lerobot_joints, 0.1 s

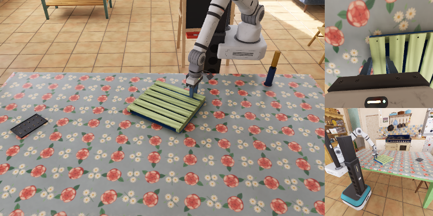R joints 126 50 96 1 34 80, -279 -460 803, 0 -1 -100, -45 -89 0, 39. Torso joints 518. Base. Camera -348 -1639 1672, -7 77 -64, 100 9 0
{"j1.pos": 126.4, "j2.pos": 50.5, "j3.pos": 95.8, "j4.pos": 1.0, "j5.pos": 33.6, "j6.pos": 79.9, "grip.pos": 35, "t1.pos": 517.5, "forward.pos": 0.0, "left.pos": 0.0, "turn_left.pos": 0.0}

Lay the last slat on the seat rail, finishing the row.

{"j1.pos": 126.3, "j2.pos": 50.8, "j3.pos": 95.7, "j4.pos": 0.9, "j5.pos": 33.4, "j6.pos": 80.0, "grip.pos": 22, "t1.pos": 517.5, "forward.pos": 0.0, "left.pos": 0.0, "turn_left.pos": 0.0}
